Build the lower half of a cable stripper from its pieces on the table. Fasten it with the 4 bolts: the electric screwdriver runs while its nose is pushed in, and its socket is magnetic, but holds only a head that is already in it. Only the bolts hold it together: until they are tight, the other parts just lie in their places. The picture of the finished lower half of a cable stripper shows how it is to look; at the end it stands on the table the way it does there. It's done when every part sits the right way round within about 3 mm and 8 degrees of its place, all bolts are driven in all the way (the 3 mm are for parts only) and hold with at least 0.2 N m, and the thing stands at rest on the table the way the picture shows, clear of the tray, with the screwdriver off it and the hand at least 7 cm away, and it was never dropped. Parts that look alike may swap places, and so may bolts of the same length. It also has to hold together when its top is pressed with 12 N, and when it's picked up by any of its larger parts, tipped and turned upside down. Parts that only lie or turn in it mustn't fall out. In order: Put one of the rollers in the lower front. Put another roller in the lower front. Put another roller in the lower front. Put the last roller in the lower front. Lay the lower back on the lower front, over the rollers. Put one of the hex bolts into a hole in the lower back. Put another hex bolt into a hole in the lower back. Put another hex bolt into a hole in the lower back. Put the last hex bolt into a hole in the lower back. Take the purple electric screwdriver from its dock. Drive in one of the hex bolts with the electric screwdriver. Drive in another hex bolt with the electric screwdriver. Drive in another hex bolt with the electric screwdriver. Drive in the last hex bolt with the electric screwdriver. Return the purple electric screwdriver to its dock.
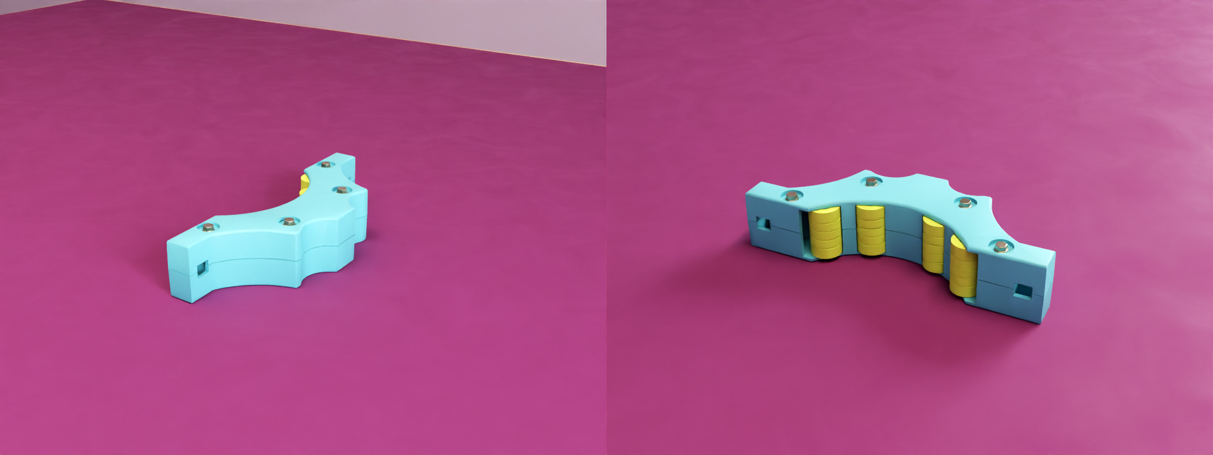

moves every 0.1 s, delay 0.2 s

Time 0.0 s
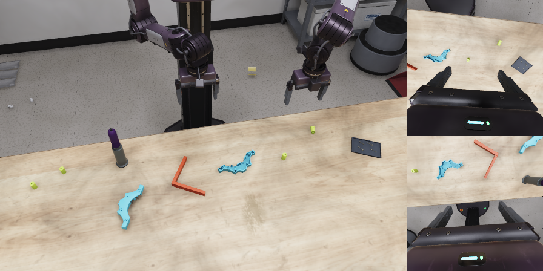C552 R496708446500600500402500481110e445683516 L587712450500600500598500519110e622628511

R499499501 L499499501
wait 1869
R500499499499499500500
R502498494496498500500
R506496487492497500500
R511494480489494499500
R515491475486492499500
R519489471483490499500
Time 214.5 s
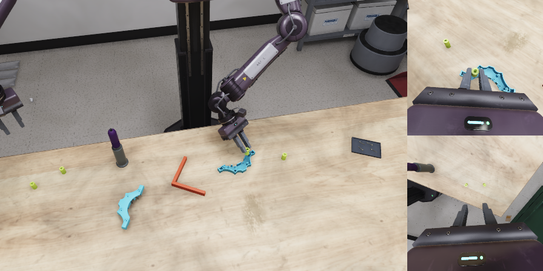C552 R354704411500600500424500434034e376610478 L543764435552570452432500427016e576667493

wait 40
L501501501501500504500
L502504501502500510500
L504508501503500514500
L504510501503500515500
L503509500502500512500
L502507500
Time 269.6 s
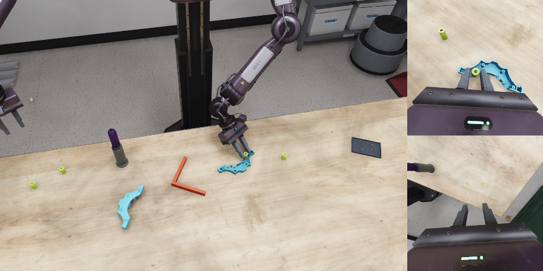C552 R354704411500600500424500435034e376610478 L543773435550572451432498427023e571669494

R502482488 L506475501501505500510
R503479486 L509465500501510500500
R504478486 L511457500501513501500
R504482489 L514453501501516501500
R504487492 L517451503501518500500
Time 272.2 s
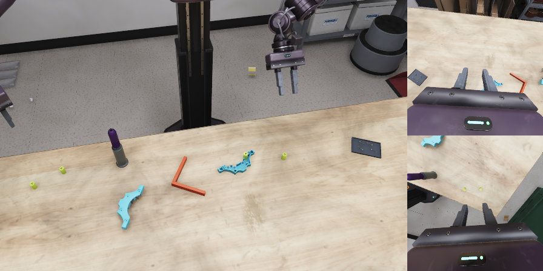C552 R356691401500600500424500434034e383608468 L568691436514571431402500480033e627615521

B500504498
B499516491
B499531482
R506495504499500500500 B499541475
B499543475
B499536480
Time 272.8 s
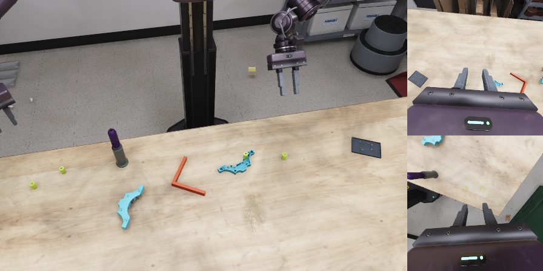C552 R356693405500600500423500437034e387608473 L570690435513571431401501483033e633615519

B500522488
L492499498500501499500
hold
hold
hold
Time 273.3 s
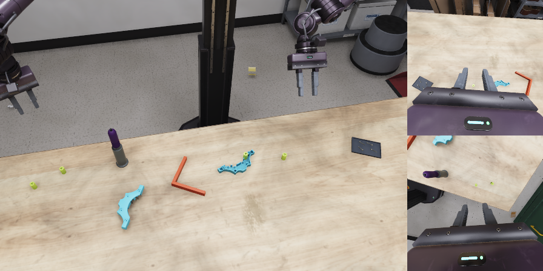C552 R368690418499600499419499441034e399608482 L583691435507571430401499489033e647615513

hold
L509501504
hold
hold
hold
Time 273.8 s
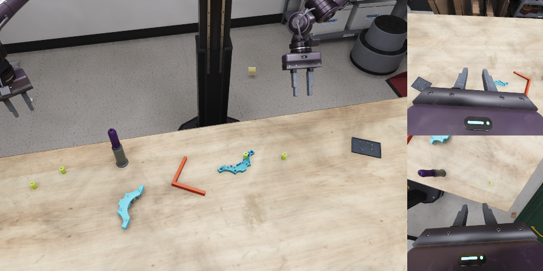C552 R365691418500600499419500441034e397608483 L580691434508571430401500489033e646615514

hold
hold
hold
hold
hold
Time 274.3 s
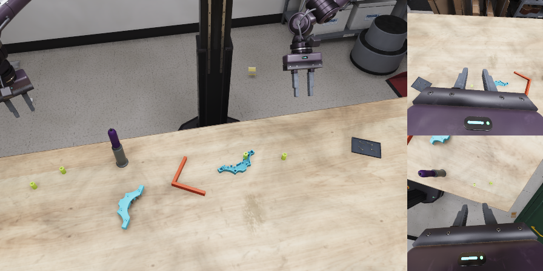C552 R365692417500600500419500441034e398608482 L580691434508571430401500490033e646615513

hold
hold
hold
hold
hold
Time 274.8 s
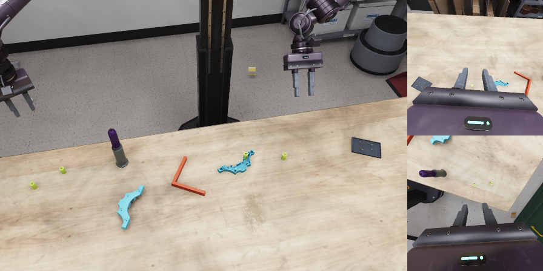C552 R365691417500600499419500441034e398608482 L580691434508571430401500489033e646615513

hold
hold
hold
hold
hold
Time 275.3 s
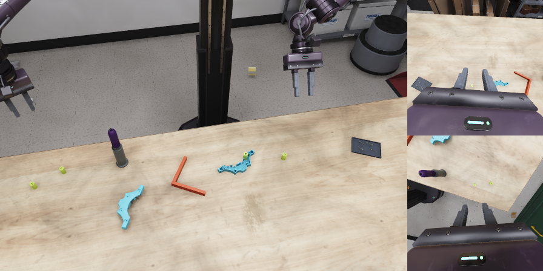C552 R365691418500600499419500441034e398608482 L580691434508571430401500489033e646615514

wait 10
R502500502 L502501502
R502503502 L502505501
R501508502e502510496 L501509501e499510497
R501512501e502517496 L500513501e499517498
R501516501e502520497 L501517501e500520499
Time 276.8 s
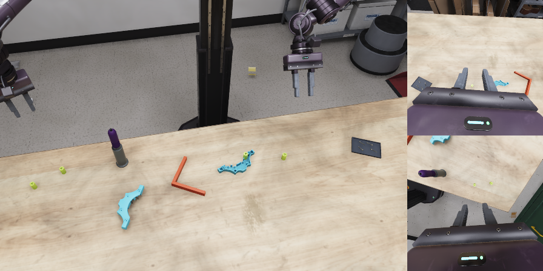C552 R365692418500600499419500441034e398608482 L581692434508571430401500489033e646615514

R501519501e502521497 L502521502e500521498
R502523502e502525497 L501524502e500525498
R502526502e502529497 L501527502e500529498
R501529502e502532497 L502530501e500532498
R501532502e502534497 L501533501e500535497
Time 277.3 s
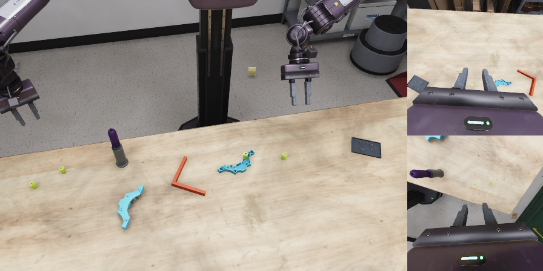C552 R365703417500600499419500441034e398619482 L580702434508571430401500489033e646626514

R502534501e502535497 L501535502e500537496
R501535501e501537497 L501535502e500539495
R501536502e500538498 L501536502e501541494
R501536502e499538499 L502537501e501543493
R501535501e499538499 L502536501e502544493
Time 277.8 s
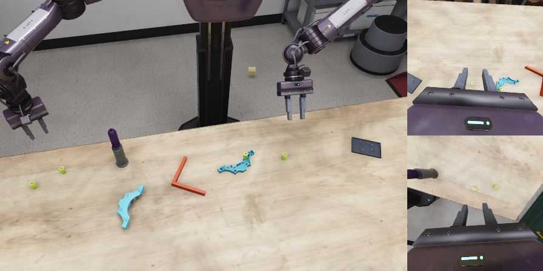C552 R365721417500600499419499441034e398638482 L580721434508571430401501489033e646644515

R501535501e498538498 L502535502e503545491
R501534501e496537499 L502534502e504544490
R501531501e495535499 L501532502e505543489
R501529500e494533499 L502530502e506542488
R501527500e493530499 L502527502e507540488
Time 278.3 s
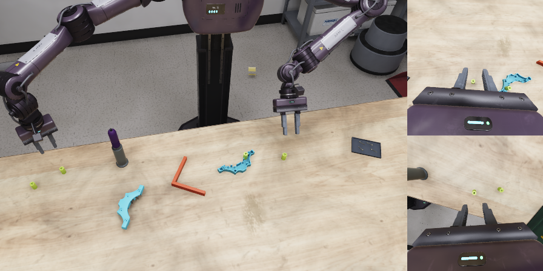C552 R365742418499600498419499441034e400658482 L580741434509571430401501489033e645662516

R501523501e492527499 L502524502e507538488
R501519500e492524499 L501520502e508535487
R500516501e492520499 L501516502e508531487
R500512501e492516499 L502512502e508526487
R500508500e493511498 L502508502e507521488
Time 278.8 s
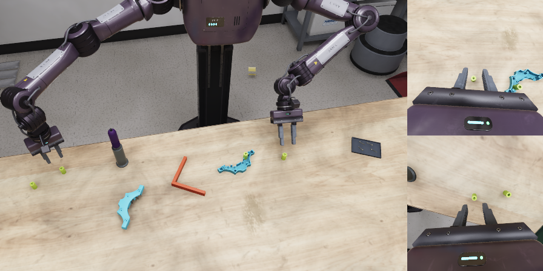C552 R365756418499600498419498441034e400673482 L580756434509571430401501489033e644677516

R501503500e494506498 L502504502e506516488
Re495503499 Le505512489
Re497502499 Le503509490
Le502507491
Re500500497 Le501505493
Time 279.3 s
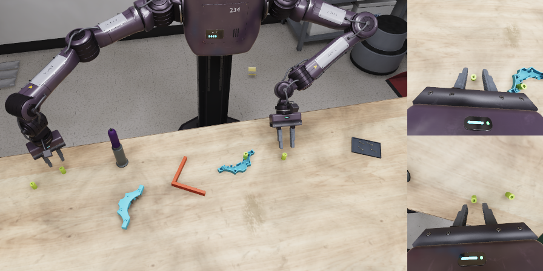C552 R365761418500600499419499441034e398677482 L580760434508571430401501489033e646683515

hold
hold
hold
hold
hold
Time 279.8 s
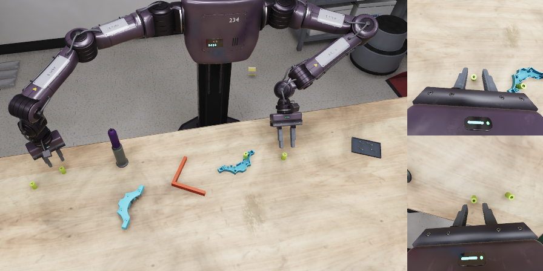C552 R365760417500600499419500441034e398677482 L580760434508571430401500489033e646684514

hold
hold
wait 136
L501500501
L501502502
L501506502
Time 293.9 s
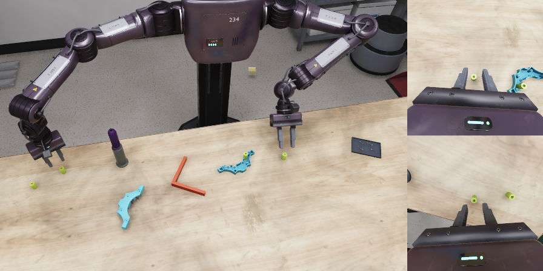C552 R365761418500600499419500441034e398677482 L580760434508571430401500489033e646684514

L501511502
L501514502
L501517502
L501517501
L501515501
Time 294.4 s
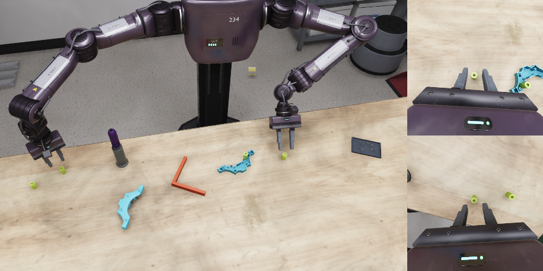C552 R365761418500600499419500441034e398677482 L580765435508571430401500489033e646685514

L501512501500500501492
L501508501
L501506502
L501503502
L501502501
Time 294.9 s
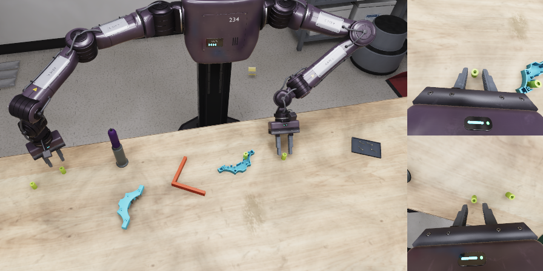C552 R365761418500600499419500441034e398677482 L581772435507571430401500489033e645688512

hold
hold
L501499502500500500475
hold
hold
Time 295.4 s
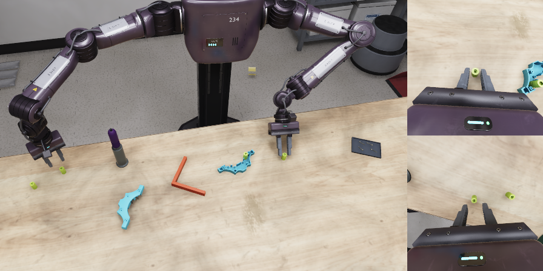C552 R365761418500600499419500441034e398677482 L581773435507571430401500489025e645688511

hold
hold
L500500501
hold
L501500501
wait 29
L501499501
L501496501
L500492500500500499500
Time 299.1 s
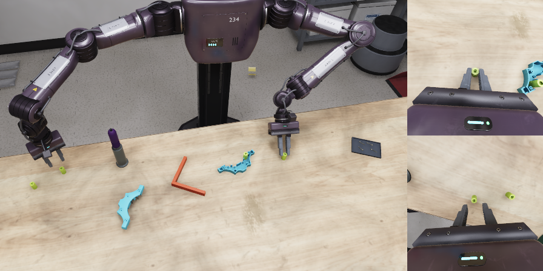C552 R365761418500600499419500441034e398677482 L581773435507571430401500489016e645688511

L500487499500502497500
L501485497502504493500
L501486492504508487500
L500489488506512481500e487499464
L500493483509515476500
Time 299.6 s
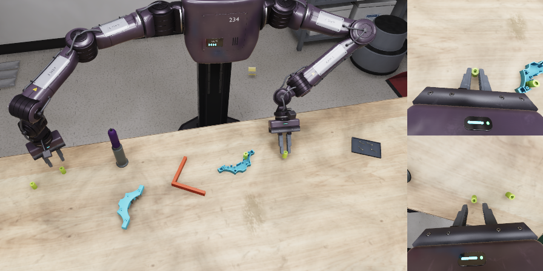C552 R365760418500600499419500441034e398677482 L581768434509571431400505493016e645687511

L500495479512518472500
L497498482514520470500
L494500486514521470500e459491448
L492501488515521472500e453475449
Re502500497 L491501490516521472500e446464452
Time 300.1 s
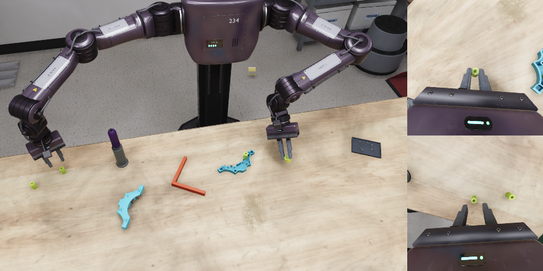C552 R365761417500600499419500441034e398678482 L580765425522577440416546527016e633687488

R501499502 L491501492518521473500e441461460
L489501494519521474500e437461468
L489502497520521475500e434467476
L488502499520521476500e435475484
L485504502522521477500e439489490
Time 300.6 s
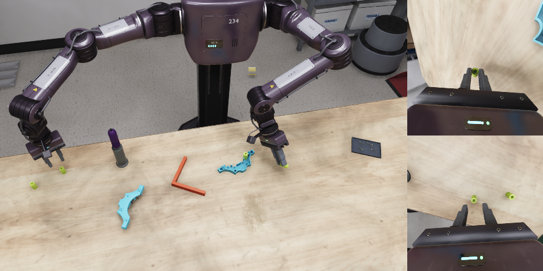C552 R365761418500600500419500441034e398677482 L574766419541578452466561571016e605669465

L482505505523521478500e441497494
L481508508523520480500e443503498
L482510510522518482500
L486512509518514485500
L490513506514511489500
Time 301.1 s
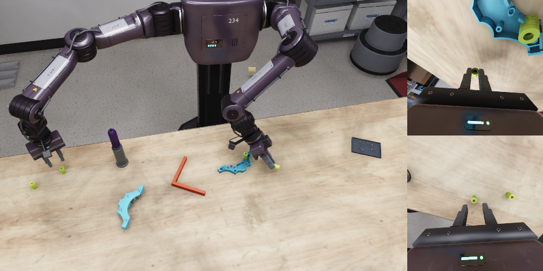C552 R365761417500600499419500441034e397677483 L565769419557574465521528594016e572662459

L494512504509507494500e485520500
L497510503504503497500
L499508502
L500504501
L501501501
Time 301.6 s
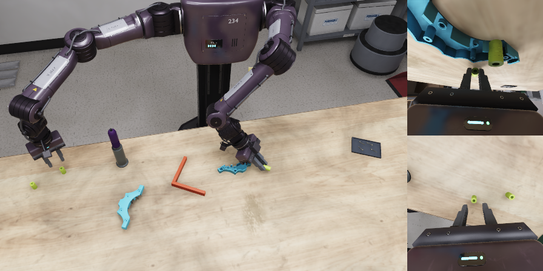C552 R365761417500600499419500441034e397677483 L560775422565571472540500592016e559671459

hold
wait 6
L501499501500500500515
L501499501500500500513
hold
hold
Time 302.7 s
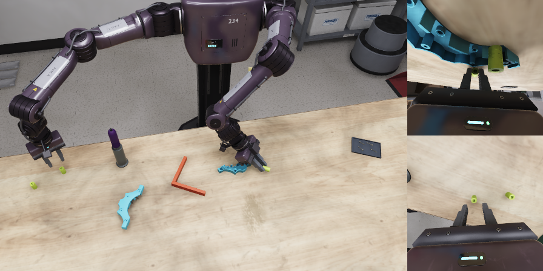C552 R365761417500600499419500441034e397677483 L560777422565570471540500592016e559672459

hold
hold
hold
hold
hold
hold
hold
hold
L501500501
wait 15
L501497501
L501494501
L501490501499498502500
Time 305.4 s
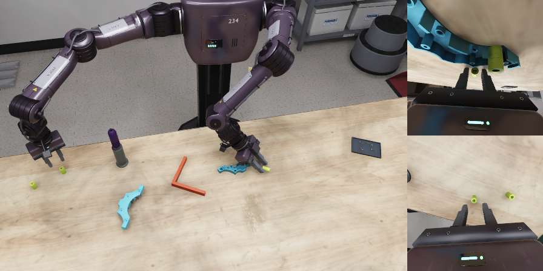C552 R365761417500600499419500441034e397677483 L560777422565570471540500592029e559672459

L501487501497495505500
L501487501495491509505
L502491500493486514500
L503495499491481518500
L503498500491477520500
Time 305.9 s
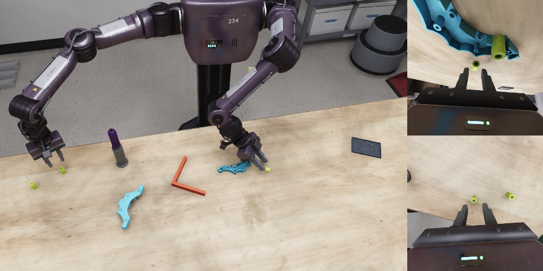C552 R365761417500600499419500441034e397677483 L560772422562574473533507594029e564667459

L503499500491474521500
L503500500492472521500
L502500501494472520500
L502500501496472519500
L502500501497471518500
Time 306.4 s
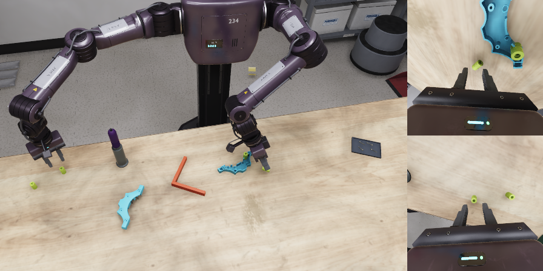C552 R365761417500600499419500441034e397677483 L561770421541589482483527595034e585664460

L501500501499470518500
L501500501500469517500
L502500501502469516500
L503500501504469516500
L502499500505469515500
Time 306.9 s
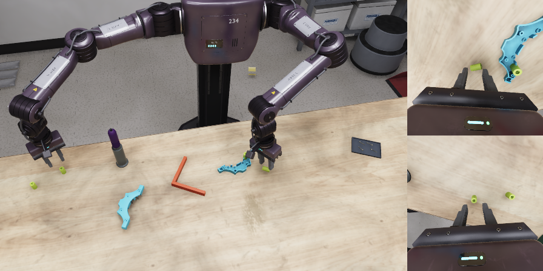C552 R365761418500600499419500441034e397677483 L561771421515599494427516567034e604668464

L502498500507469514500e515510508
L501498500509470513500
L501498500510470512500
L502498501512470511500
L503498501514470511500
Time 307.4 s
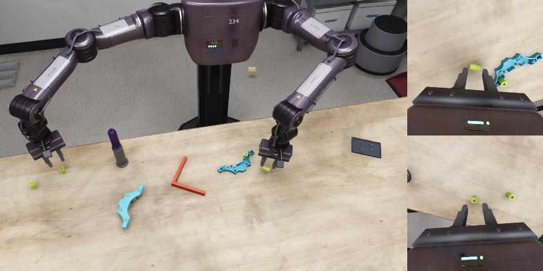C552 R365761418500600499419500441034e397678483 L562770421488599506402487514034e615674470

L502498501515470510500
L502499501517471509500
L502499501518472509500
L502498501520473508500
L503498501521474507500e490505494
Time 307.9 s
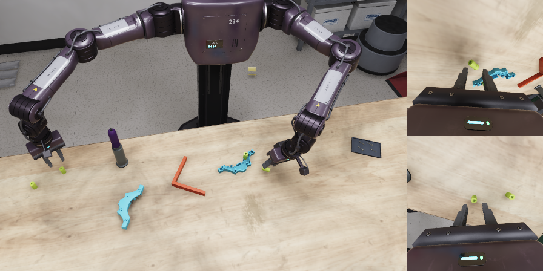C552 R365760418500600499419500441034e397678483 L563770421462591518416474453034e619682473

Re503499495 L502498500521477506500e488500492
L501498500519480505500e487500491
Re502504496 L501498501516485504500e489501493
L501496501511490503500
L502499502506494501500
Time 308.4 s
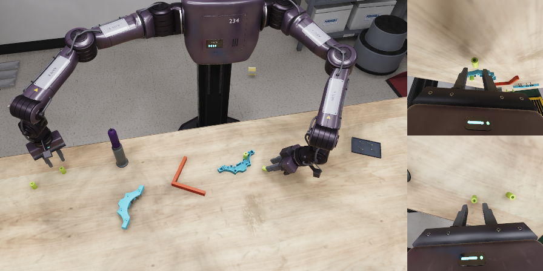C552 R365761418500600500419500441034e398677482 L564769420440576527451492413034e617686472

hold
hold
hold
hold
hold
hold
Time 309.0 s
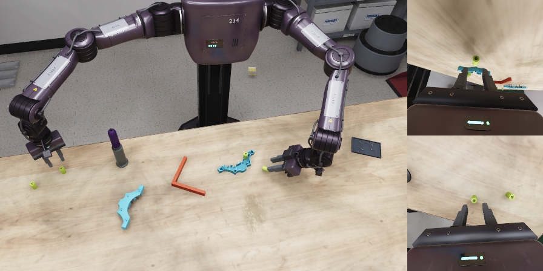C552 R365761418500600499419500441034e397677483 L564768420435571528460500408034e616686471

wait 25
L500501501
L500504502
L499507502501500500500
L499510501
L500511501500499501500
L501512501500499501492
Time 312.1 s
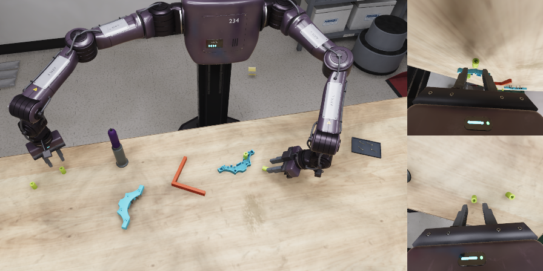C552 R365761418500600499419500441034e397677483 L563771420436571529460501408034e614687470

L501509502
L500507502
L501505502
hold
L501500501
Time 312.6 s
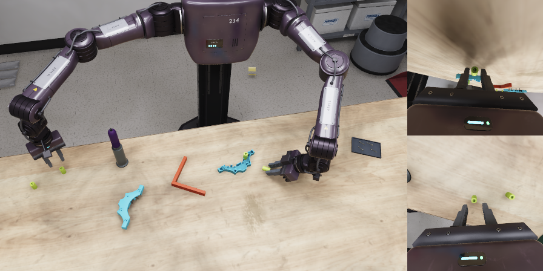C552 R365761418500600499419500441034e397677483 L563776420435570528461501408026e612690469

L500500501499500500474
hold
hold
hold
L501499502
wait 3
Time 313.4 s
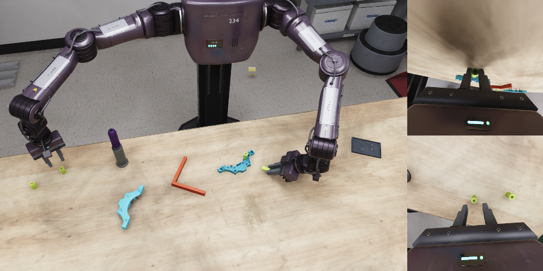C552 R365761418500600499419500441034e397677483 L563777420435571528461500408016e612690469

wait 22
L501496502
L501492502
L499487502497501500500
L497484502493503500500
L495484504487506500500
L493484505481510501500
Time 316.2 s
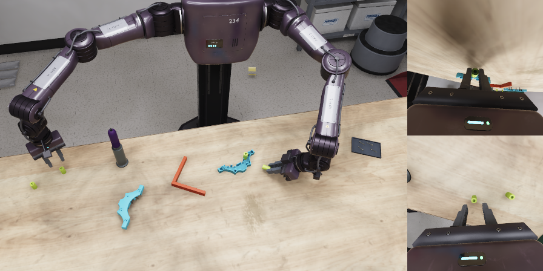C552 R365761417500600499419500441034e397677483 L563774420435571527460499408016e614689471

L490487505473513500500
L487490506468516498500e526491523
L486492507467518497500
L486493507467518496500
L486494506467518494500
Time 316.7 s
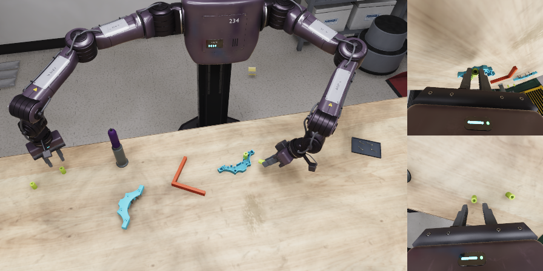C552 R365761418500600499419500441034e398677482 L558767422441580509442465427016e629685482

L486494506468519492500
L487494506469519490500
L487495507469519488500
L487496506469518486500e502496503
Re502500496 L487496506470518485500
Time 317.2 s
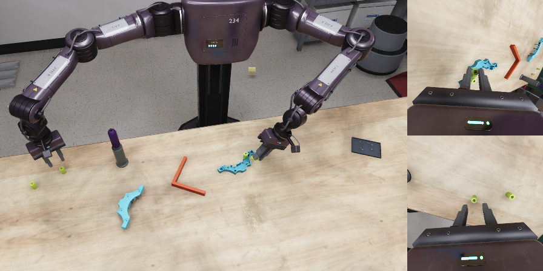C552 R365761418500600499419500441034e398677482 L550764425450584477418446482016e636682491

L488497507471518484500e498501497
Re502504497 L489499507473516483500
L491497505478513485500e495503494
L493501504483510488500
L496506504489506492500
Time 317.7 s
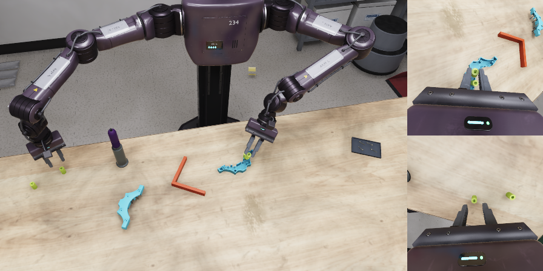C552 R365761418500600500419500441034e398678482 L543762428462576447409479536016e636681491

L499504502494503496500
L500505502498501498500
L500503501
hold
hold
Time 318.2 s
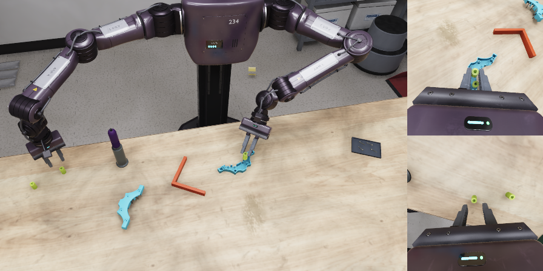C552 R365761418500600499419500441034e398678482 L540764429466571438412499547016e635684489

hold
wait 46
L502501501503501503500
L502504500508501508500
L503507499511500510500
L502509500511500510500
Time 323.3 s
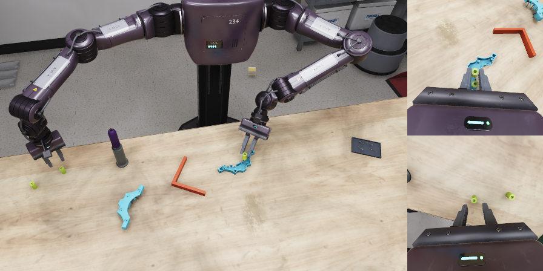C552 R365761418500600499419500441034e398678482 L540765429465572439412497547016e635684489

L502509500508500506500
L501507500
L500505500
L501504501
L501503501
